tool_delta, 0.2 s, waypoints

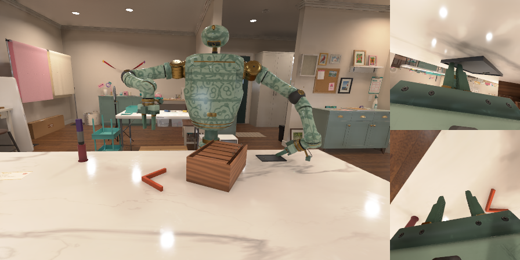R -242 230 1036, 0 100 0, 90 0 -44, 48. L 513 398 1117, -56 61 56, -71 0 -70, 6. Base. Camera 417, 1 23 97, 100 -2 0

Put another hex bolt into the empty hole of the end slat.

R500500500 L490501492500501500494
